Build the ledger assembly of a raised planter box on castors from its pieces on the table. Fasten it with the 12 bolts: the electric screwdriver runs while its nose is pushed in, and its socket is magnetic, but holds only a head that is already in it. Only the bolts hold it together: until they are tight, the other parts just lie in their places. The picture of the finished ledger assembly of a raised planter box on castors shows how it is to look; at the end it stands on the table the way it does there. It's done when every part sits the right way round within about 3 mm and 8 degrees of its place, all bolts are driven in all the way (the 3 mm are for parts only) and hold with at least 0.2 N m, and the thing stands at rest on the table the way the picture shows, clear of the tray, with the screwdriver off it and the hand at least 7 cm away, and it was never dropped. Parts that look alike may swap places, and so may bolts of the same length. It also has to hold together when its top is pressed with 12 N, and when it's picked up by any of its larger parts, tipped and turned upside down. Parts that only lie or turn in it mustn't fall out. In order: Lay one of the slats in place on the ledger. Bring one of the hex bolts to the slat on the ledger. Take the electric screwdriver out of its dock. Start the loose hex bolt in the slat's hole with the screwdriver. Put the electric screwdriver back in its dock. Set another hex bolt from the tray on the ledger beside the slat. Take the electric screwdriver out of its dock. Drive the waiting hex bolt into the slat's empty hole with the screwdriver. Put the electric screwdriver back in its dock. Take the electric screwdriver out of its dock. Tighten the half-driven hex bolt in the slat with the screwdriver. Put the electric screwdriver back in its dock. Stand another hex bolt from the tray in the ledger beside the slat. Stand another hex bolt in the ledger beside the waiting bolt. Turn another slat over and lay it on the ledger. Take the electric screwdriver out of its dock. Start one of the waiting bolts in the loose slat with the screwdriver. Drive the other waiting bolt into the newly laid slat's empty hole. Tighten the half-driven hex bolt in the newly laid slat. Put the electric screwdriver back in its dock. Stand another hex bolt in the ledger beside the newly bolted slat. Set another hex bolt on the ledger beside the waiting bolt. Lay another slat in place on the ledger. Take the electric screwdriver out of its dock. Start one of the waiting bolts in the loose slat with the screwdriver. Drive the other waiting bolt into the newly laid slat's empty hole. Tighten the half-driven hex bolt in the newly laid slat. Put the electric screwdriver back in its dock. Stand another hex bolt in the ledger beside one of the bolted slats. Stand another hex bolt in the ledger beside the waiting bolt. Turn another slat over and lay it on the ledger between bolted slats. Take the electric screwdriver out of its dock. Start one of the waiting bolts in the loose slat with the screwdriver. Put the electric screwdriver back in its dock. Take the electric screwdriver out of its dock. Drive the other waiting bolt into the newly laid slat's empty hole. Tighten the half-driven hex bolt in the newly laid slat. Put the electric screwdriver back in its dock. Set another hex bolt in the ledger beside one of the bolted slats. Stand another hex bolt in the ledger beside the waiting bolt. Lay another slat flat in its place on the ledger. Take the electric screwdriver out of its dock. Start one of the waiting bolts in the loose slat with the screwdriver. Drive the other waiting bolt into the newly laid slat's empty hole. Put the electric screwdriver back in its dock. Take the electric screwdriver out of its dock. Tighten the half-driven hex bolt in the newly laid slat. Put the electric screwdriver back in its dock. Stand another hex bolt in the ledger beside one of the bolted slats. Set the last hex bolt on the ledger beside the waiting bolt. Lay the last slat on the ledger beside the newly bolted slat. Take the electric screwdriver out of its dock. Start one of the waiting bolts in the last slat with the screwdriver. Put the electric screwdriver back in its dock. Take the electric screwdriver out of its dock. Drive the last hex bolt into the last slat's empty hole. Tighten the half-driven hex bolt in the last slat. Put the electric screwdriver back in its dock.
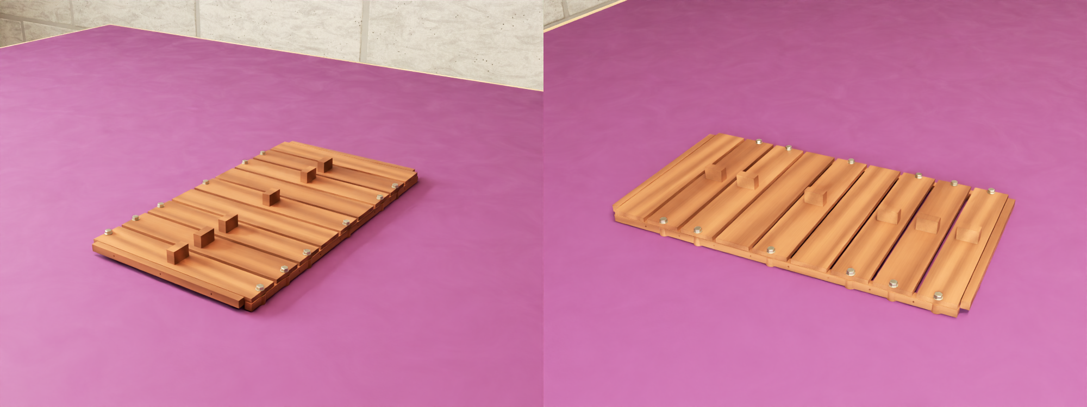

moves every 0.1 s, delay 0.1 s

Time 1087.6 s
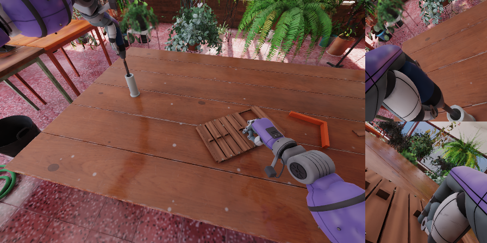C550 R564608335485584552475446580000t521544581i517547624m507544575r490540566e598584220 L440559399503600499504499400025t514473624i521431625m504436623r488436622e414517305 E513550

L499522500
L499522501t505471490
L500522501
L500519500e499505500
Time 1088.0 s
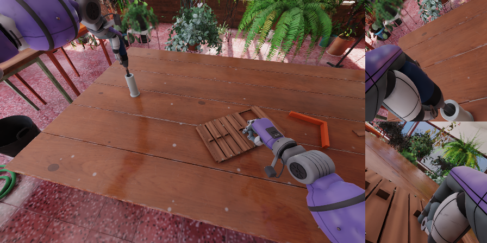C550 R564608335485584552475446580000t521544581i517547624m507544575r490540566e598584220 L440569400503600499504499400025t514473624i521431625m504436623r488436622e414522305 E513550

Re501501500 L500515500
hold
L501500500
hold
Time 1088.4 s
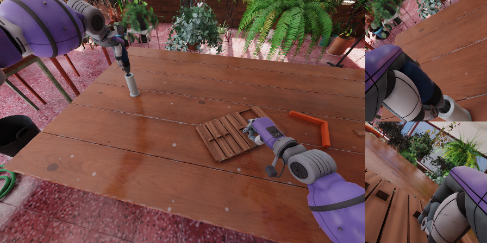C550 R564607335485584552475445580000t521544581i517547624m507544575r490540566e599584220 L440575400503600499504499400025t515473624i521431625m504436623r488436622e414522305 E513550

hold
hold
L500501499
L500503498
L500505498
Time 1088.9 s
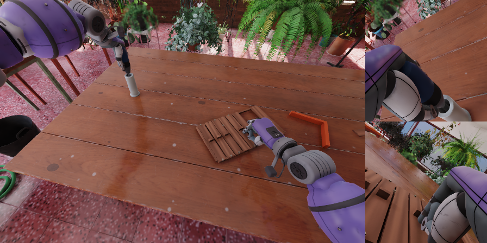C550 R564607335485584552475446580000t521544581i517547624m507544574r490540566e599584220 L440575400503600499504499400025t515473624i521431625m504436623r488436622e414523305 E513550

L500505499
L500505499
L500505499
L500505499
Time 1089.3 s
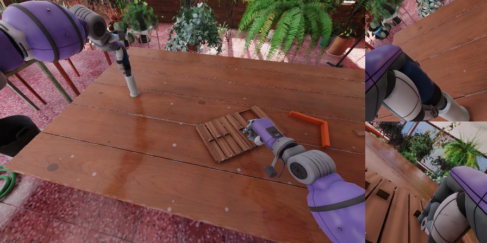C550 R564607335485584552475446580000t521544581i517547624m507544575r490540566e599584220 L440578399503600499504499400025t515473624i521431625m504436623r488436622e413524305 E513550

L500504500
L500504500
L500505500
L500499500
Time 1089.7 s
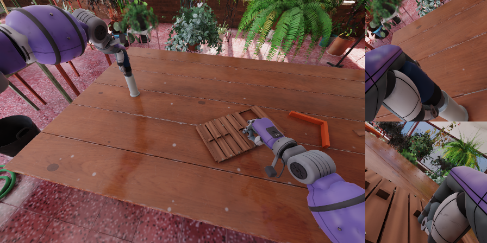C550 R564607335485584552475446580000t521544581i517547624m507544574r490540566e599584220 L440580399503600499504499400025t515473624i521431625m504436623r488436622e413525305 E513550

Lm500503498
Lm500504499
Lt503471489
hold
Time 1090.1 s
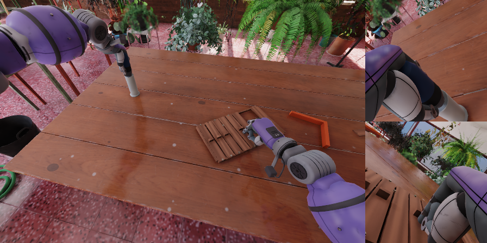C550 R564607335485584552475446580000t521544581i517547624m507544575r490540566e599584220 L440580399503600499504499400025t515473624i521431625m504436623r488436622e413525305 E513550

hold
hold
L499500500t502483495i500512497m500502499
L499500500501500499500t500498500i500501500m500501500
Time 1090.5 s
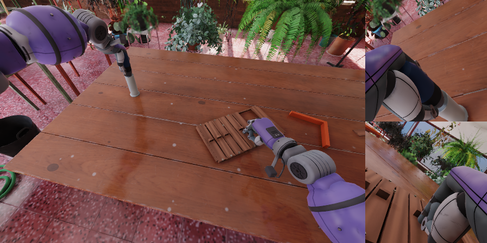C550 R564607335485584552475446580000t521544581i517547624m507544575r490540566e599584220 L440580399503600499504499400025t515473624i521431625m504436624r488436622e413525305 E513550

Lt500501500i500499500m500499500r500499500
L500500500500500500500t500501500i499498500m500498500r500498500
Lt500501500i500498500m500497500r500497500
L500500500t500502500i500498500m500497500r500497500
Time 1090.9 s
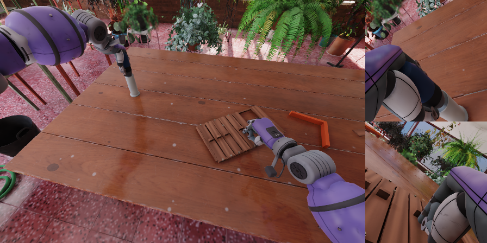C550 R564607335485584552475446580000t521544581i517547624m507544575r490540566e599584220 L440580399504600500504499400030t515476625i521429625m503435624r488435622e413525305 E513550

Lt500508500i500493500m500492501r500489500
Lt500511499i500490500m500489501r500488500
Lt500508500i500493500m500490501r500489500
Li500498500
